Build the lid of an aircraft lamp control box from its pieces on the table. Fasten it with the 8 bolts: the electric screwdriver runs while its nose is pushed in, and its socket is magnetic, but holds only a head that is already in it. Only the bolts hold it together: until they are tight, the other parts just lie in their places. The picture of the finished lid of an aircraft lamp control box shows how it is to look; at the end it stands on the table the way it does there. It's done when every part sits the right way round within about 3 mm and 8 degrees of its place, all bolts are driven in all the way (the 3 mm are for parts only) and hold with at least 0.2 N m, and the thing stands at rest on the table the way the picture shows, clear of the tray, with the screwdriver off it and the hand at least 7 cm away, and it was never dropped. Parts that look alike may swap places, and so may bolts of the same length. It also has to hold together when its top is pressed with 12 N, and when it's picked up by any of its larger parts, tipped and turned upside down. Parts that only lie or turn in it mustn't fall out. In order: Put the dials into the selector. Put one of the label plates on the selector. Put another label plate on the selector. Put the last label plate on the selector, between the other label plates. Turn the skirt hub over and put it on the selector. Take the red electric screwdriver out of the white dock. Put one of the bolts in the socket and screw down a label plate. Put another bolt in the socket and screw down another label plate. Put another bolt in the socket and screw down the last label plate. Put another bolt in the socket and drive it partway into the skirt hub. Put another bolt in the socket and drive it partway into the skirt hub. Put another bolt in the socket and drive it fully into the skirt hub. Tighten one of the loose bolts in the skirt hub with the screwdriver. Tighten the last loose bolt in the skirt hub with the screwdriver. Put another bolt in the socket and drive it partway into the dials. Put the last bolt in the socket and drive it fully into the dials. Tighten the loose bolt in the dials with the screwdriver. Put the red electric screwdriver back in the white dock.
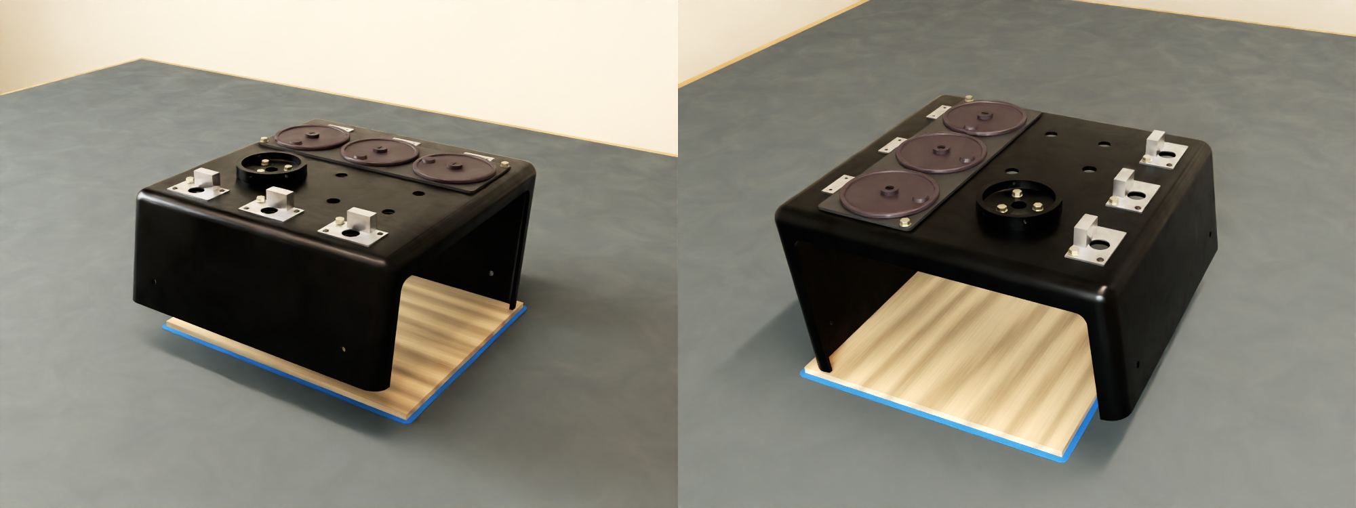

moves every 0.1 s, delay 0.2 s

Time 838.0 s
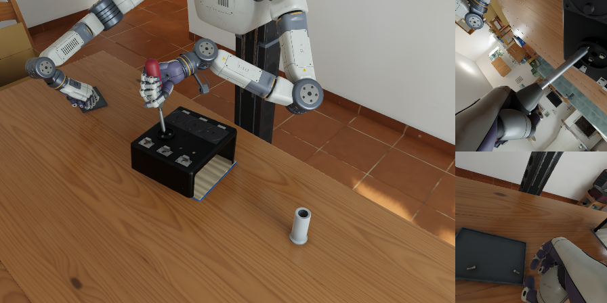C541 R367705547489598516598508521004t517533607i518560608m507543574r490540566l479539560e389638596 L447642462478507403595479477000t536436603i520465573m506467572r492472567l479472567e555661498

hold
L502499500
L502500501m500487486l498488479
L501500502
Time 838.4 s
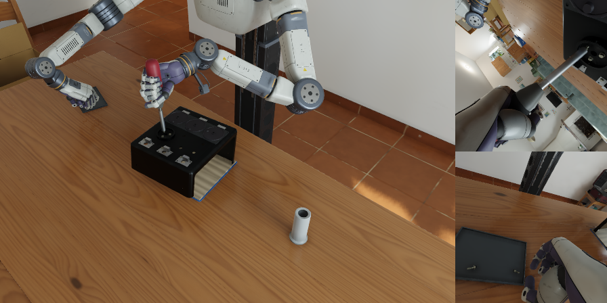C541 R367705547489598516598508521004t517533607i518560608m507543574r490540566l479539560e389638597 L447642461478507403595480477000t536436603i520465573m505467572r491472568l479472567e555661498

L500500502
Lr498484485
L499500501t498490493l499488479
L498500500r498484486
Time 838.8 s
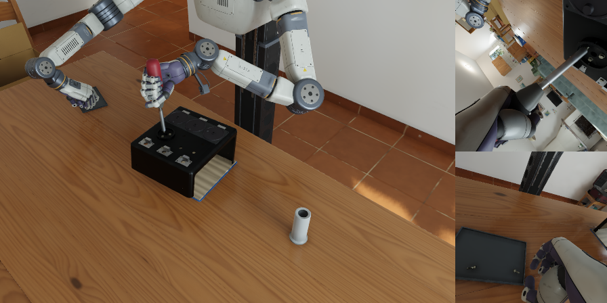C541 R367705546489598516598508521004t517533607i518560608m507543574r490540566l479539560e389638597 L447642462479507403595480478000t536436603i520465573m505467572r491472568l479472567e555662498

hold
L499500499
L500500499
L501500499
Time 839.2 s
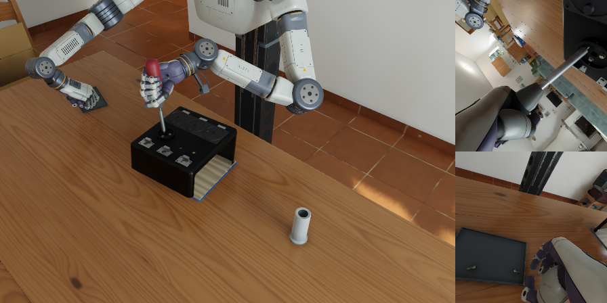C541 R367705547489598516598508521004t517533607i518560608m507543574r490540566l479539560e389638596 L447642462478507403595479477000t537435602i520465573m505467572r491472568l479472567e555662498

L501500499
L501500499
L501500500
L501500501
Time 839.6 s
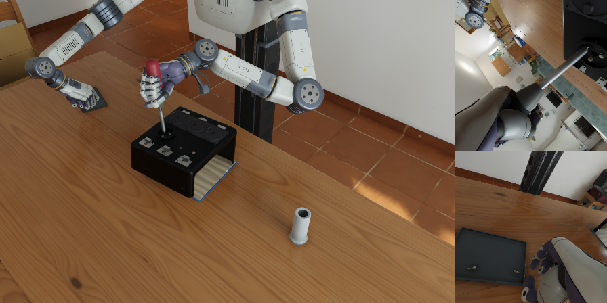C541 R367705547489598516598508521004t517533607i518560608m507543574r490540566l479539560e389638597 L447642462478507403595480477000t537435602i520465573m505467572r491472568l479472567e555661498

hold
L500499501
hold
L499500501
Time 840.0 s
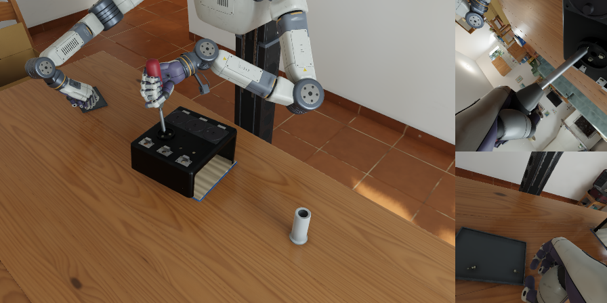C541 R367705547489598516598508521004t517533607i518560608m507543574r490540566l479539560e389638597 L447642462478507403595480478000t537435602i520465573m505467572r491472568l479472567e555662498

L498500500l499488478
hold
Lt497490494
hold
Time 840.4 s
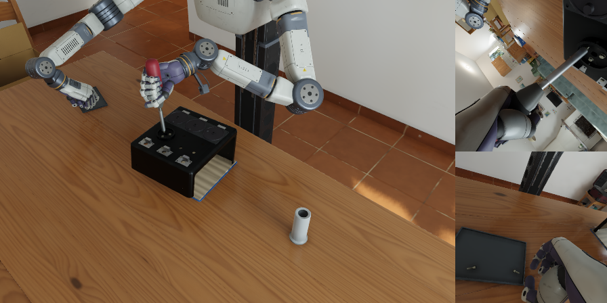C541 R367705547489598516598508521004t517533607i518560608m507543574r490540566l479539560e389638596 L447642462478507403595480477000t537435602i520465573m505467572r491472568l479472567e555662498

hold
Lr498484486
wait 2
Le499504505
hold
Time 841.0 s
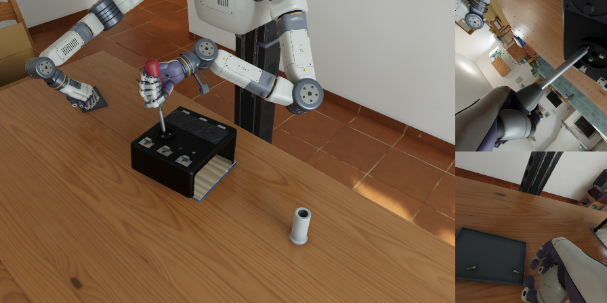C541 R367705547489598516598508521004t517533607i518560608m507543574r490540566l479539560e389638597 L447642462478507403595479477000t536436603i520465573m505467572r491471569l479472567e555661498

hold
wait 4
Lr498486484
L500502501
L500504501
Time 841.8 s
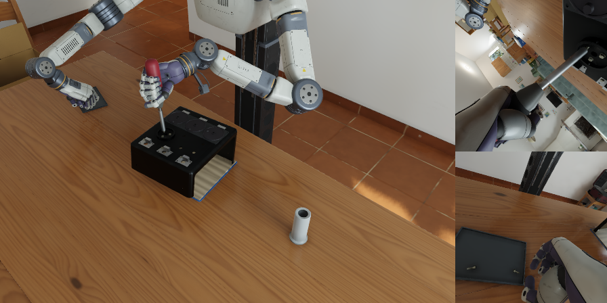C541 R367705547489598516598508521004t517533607i518560608m507543574r490540566l479539560e389638596 L447642462478507403595479477000t536436603i520465573m505467572r491471569l479472567e555662499

L500505500
hold
L500504500
L500504500r499486483
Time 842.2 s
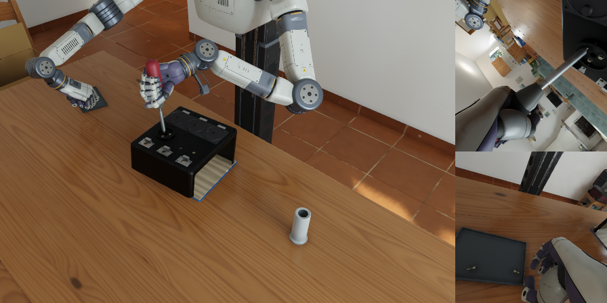C541 R367705547489598516598508521004t517533607i518560608m507543574r490540566l479539560e389638596 L447643462478507403595479477000t536436603i520465573m505467572r491471569l479472567e555662499

L500504500
L500504500
L500504500
L499505500
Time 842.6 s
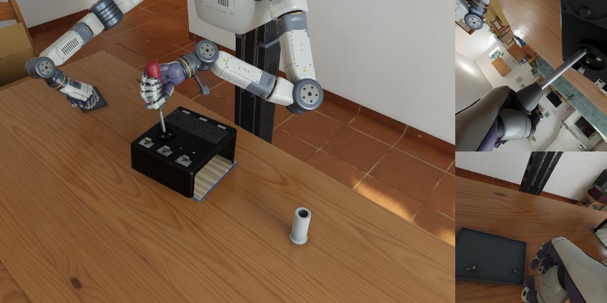C541 R367705547489598516598508521004t517533607i518560608m507543574r490540566l479539560e389638596 L447643462478507403595480477000t536436603i520465573m505467572r491471569l479472567e555663499

hold
hold
L500504501
L500505501
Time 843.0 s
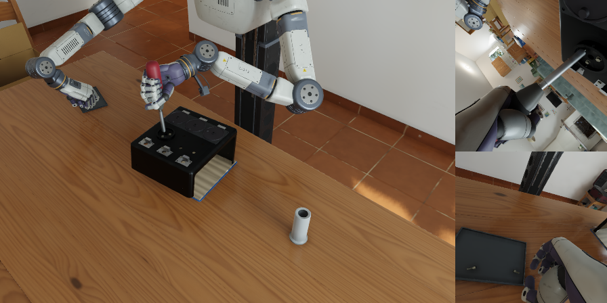C541 R367705547489598516598508521004t517533607i518560608m507543574r490540566l479539560e389638596 L447644462478507403595480477000t536436603i520465573m505467572r491471569l479472567e555663499

hold
hold
L499505500
hold
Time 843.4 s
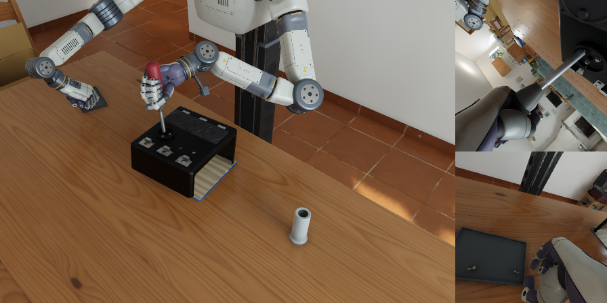C541 R367705547489598516598508521004t517533607i518560608m507543574r490540566l479539560e389638596 L447644462478507403595480477000t536435603i520465573m505467572r491472569l479472567e555663500

hold
hold
L499505501m500487485
hold
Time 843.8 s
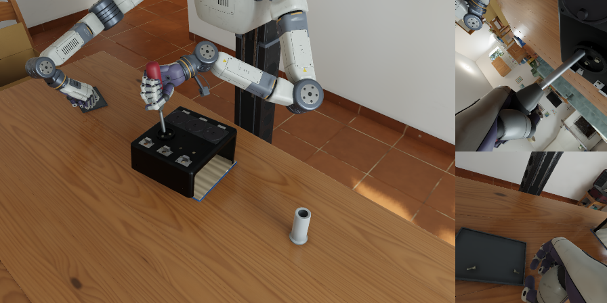C541 R367705547489598516598508521004t517533607i518560608m507543574r490540566l479539560e389638596 L447644462478507403595480477000t536435603i520465573m505467572r491471569l479472567e555663500

hold
L500505500
Lr498486483
L499506501
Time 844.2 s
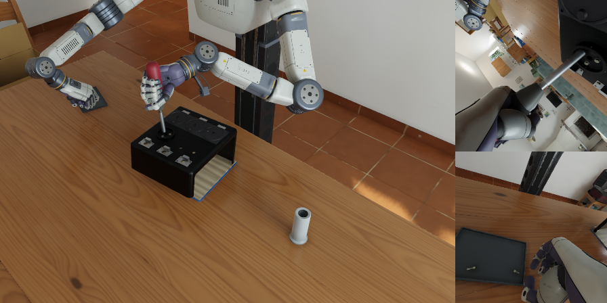C541 R367705547489598516598508521004t517533607i518560608m507543574r490540566l479539560e389638596 L447644462478507403595479477000t536435603i520465573m506468572r491472569l479472567e555663500

hold
hold
L499505500
Lm499487486
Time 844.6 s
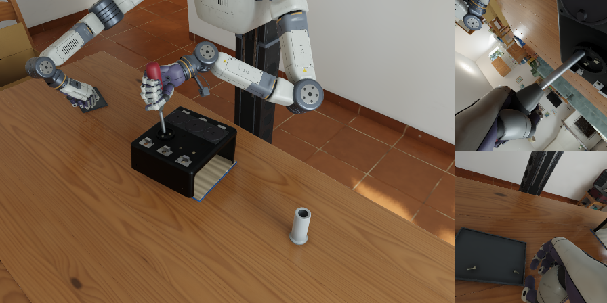C541 R367705547489598516598508521004t517533607i518560608m507543574r490540566l479539560e389638596 L447644462478507403595480477000t536435603i520465573m506468572r491472569l479472567e555663500

Lr499486482
Ll498488479
Lm500487486
hold
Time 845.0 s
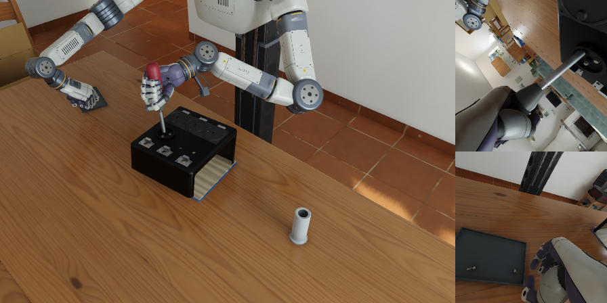C541 R367705547489598516598508521004t517533607i518560608m507543574r490540566l479539560e389638596 L447644462479507403595480478000t536435602i520465573m505468572r491472569l479472566e555663500

hold
L500503501l499487479
L500500501r498485484
L500498501
Lr498485485
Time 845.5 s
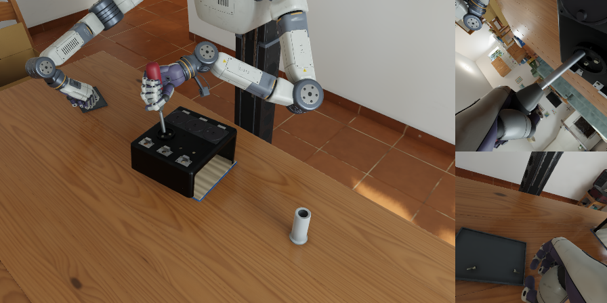C541 R367705547489598516598508521004t517533607i518560608m507543574r490540566l479539560e389638596 L447644462478507403595479477000t536435602i520465573m505467572r492473567l479472566e555663500

Ll499487479
hold
hold
Lr499484485
hold
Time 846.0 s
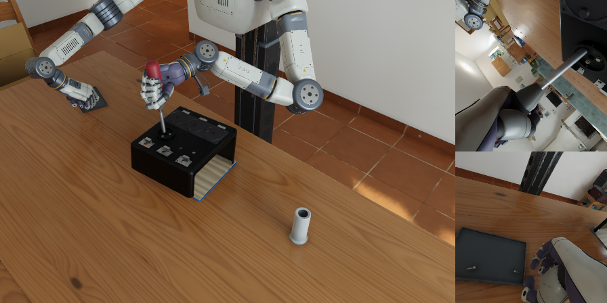C541 R367705547489598516598508521004t517533607i518560608m507543574r490540566l479539560e389638596 L447643462478507403595480477000t536435602i520465573m505467572r492472568l479472567e555663500

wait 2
Lr498484486
L499503501
L499504501
L499505501t497490493
hold
L499504501
L499505501
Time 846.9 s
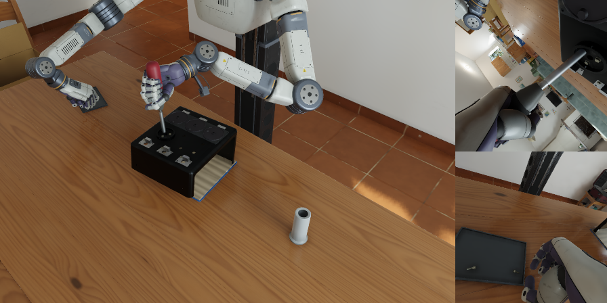C541 R367705547489598516598508521004t517533607i518560608m507543574r490540566l479539560e389638596 L447644462479507403595480478000t536435602i520465573m505467572r492472568l479472567e555663500

hold
Ll498488479
L500505501
hold
Lt498491494r498484486
L499505501
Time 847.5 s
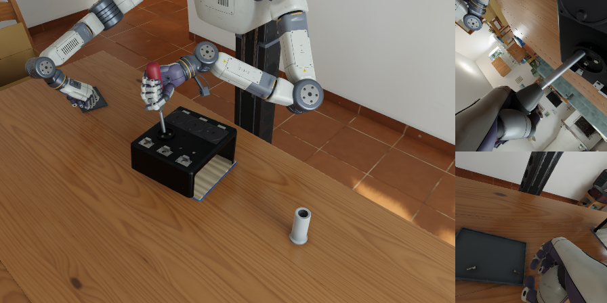C541 R367705547489598516598508521004t517533607i518560608m507543574r490540566l479539560e389638596 L447644462478507403595480477000t536435602i520465573m505467572r492472568l479472567e555663500

hold
L499506501
Ll499487479
hold
L500505500
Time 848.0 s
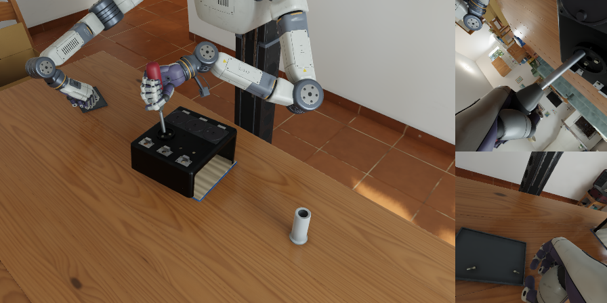C541 R367705547489598516598508521004t517533607i518560608m507543574r490540566l479539560e389638596 L447644462478507403595480477000t537435602i520465573m505467572r491471569l479472567e556663500

hold
Lt497491495
L499505501r498485484
Lm500487486
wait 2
Lr498486484
hold
L500504501
L500501501r499486483
L500498500
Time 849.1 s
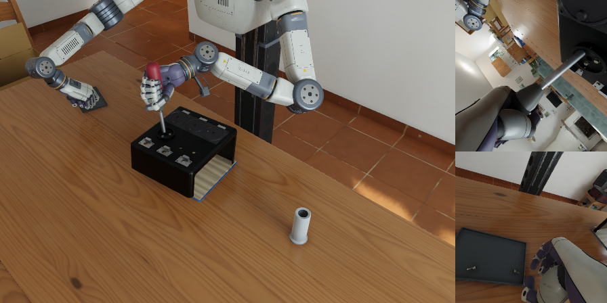C541 R367705547489598516598508521004t517533607i518560608m507543574r490540566l479539560e389638596 L447644462478507403595479477000t536435603i520465573m505467572r491471569l479472567e555663500

L500497500
L500496501
L500495501
L500494501
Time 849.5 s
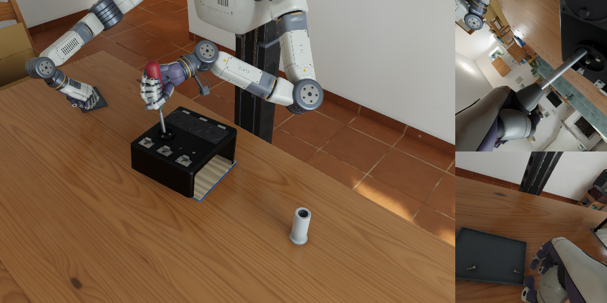C541 R367705547489598516598508521004t517533607i518560608m507543574r490540566l479539560e389638596 L447643462478507403595480477000t536435603i520465573m506467572r491472569l479472567e555663499

L500492501
L500494501i501493479
hold
L500498501
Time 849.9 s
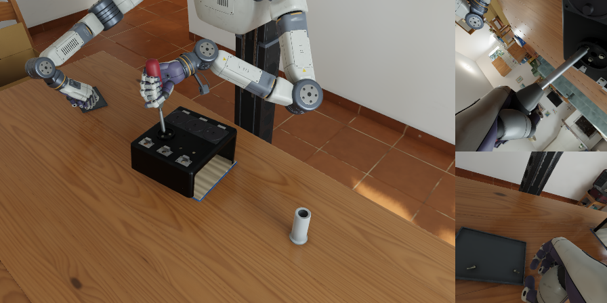C541 R367705546489598516598508521004t517533607i518560608m507543574r490540566l479539560e389638596 L447642462478506403595480477000t537435603i520465573m506467572r491472569l479472567e555662499

hold
hold
L500499500
Lt497490494i502493479
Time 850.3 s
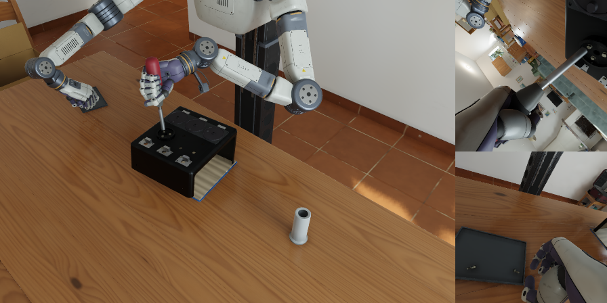C541 R367705546489598516598508521004t517533607i518560608m507543574r490540566l479539560e389638596 L447641462478506403595480478000t536435603i519465573m506467572r491472569l479472567e554662499

hold
hold
hold
hold
hold
Lt498490493
Lr498486482
Lm500487487
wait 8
Lt497490494
hold
Lm499487486
hold
hold
hold
Lm500487486
Lr498485484
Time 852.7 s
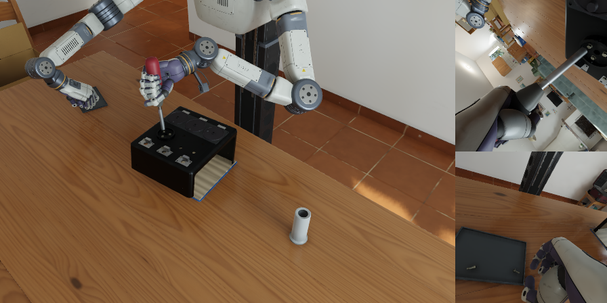C541 R367705546489598516598508521004t517533607i518560608m507543574r490540566l479539560e389638596 L447641462478506403595480478000t537435602i520465573m505467572r491472568l479472567e554662499

hold
hold
Lr498485485
hold
Lr498484485
hold
hold
hold
Lt496490493r498484485
hold
hold
Lr498484486
hold
hold
hold
Lt497491494
hold
hold
hold
hold
hold
Lt498491495
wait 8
Lm500487485
hold
hold
Lt497490493
hold
hold
hold
hold
hold
Lt497491494r499484486
hold
R500501502500499500500
R500503503500497500500
R500506507500493499500 Lr498484486
R500509510500490499500
R499511511500489499500 Lt497491495
